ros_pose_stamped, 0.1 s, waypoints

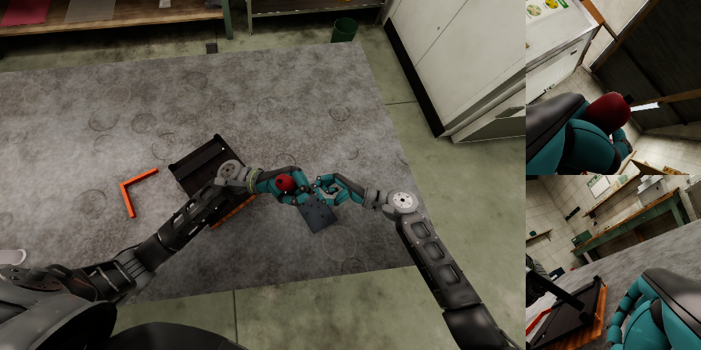R 440 -48 102, -58 70 -41, 75 66 7, 0, tips 18 41 105, 19 54 107, 7 45 62, -10 43 56. L 339 -23 300, -54 -82 20, -77 39 -51, 0, tips 35 -61 104, 20 -36 71, 5 -34 70, -9 -32 64. Base. Camera 211 22 739, 33 14 -93, 40 -92 0
right_pose: {position: {x: 0.4397, y: -0.0478, z: 0.1017}, orientation: {x: -0.327, y: -0.773, z: -0.249, w: 0.483}}
right_gripper: {position: 0.0000}
right_thumb: {thumb_x: 0.0181, thumb_y: 0.0411, thumb_z: 0.1054}
right_index: {index_x: 0.0192, index_y: 0.0538, index_z: 0.1071}
right_middle: {middle_x: 0.0069, middle_y: 0.0447, middle_z: 0.0625}
right_ring: {ring_x: -0.0101, ring_y: 0.0428, ring_z: 0.0555}
left_pose: {position: {x: 0.3389, y: -0.0227, z: 0.2998}, orientation: {x: 0.136, y: -0.618, z: 0.536, w: 0.558}}
left_gripper: {position: 0.0000}
left_thumb: {thumb_x: 0.0353, thumb_y: -0.0615, thumb_z: 0.1039}
left_index: {index_x: 0.0197, index_y: -0.0356, index_z: 0.0707}
left_middle: {middle_x: 0.0054, middle_y: -0.0344, middle_z: 0.0698}
left_ring: {ring_x: -0.0090, ring_y: -0.0316, ring_z: 0.0637}
base: {forward: 0.0000, left: 0.0000, turn_left: 0.000}

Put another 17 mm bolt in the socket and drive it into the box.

right_pose: {position: {x: 0.4396, y: -0.0481, z: 0.1059}, orientation: {x: -0.342, y: -0.744, z: -0.278, w: 0.501}}
right_thumb: {thumb_x: 0.0188, thumb_y: 0.0458, thumb_z: 0.1031}
right_index: {index_x: 0.0201, index_y: 0.0489, index_z: 0.1040}
right_middle: {middle_x: 0.0069, middle_y: 0.0447, middle_z: 0.0624}
right_ring: {ring_x: -0.0101, ring_y: 0.0429, ring_z: 0.0555}
left_pose: {position: {x: 0.3411, y: -0.0304, z: 0.2887}, orientation: {x: 0.136, y: -0.621, z: 0.535, w: 0.556}}
left_thumb: {thumb_x: 0.0347, thumb_y: -0.0638, thumb_z: 0.1027}
left_index: {index_x: 0.0217, index_y: -0.0456, index_z: 0.0558}
left_middle: {middle_x: 0.0053, middle_y: -0.0426, middle_z: 0.0571}
left_ring: {ring_x: -0.0100, ring_y: -0.0421, ring_z: 0.0547}
base: {forward: 0.0000, left: 0.0001, turn_left: 0.000}
